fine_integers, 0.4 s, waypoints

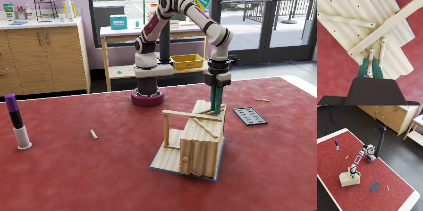R 467 169 161, 0 1 -100, -95 -32 0, 10. Camera 1202 -152 570, -88 15 -45, 18 98 -2
46659,16917,16113,-25433,18337,10,1008

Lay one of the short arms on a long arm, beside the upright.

46645,16973,15743,-25505,18220,1,0
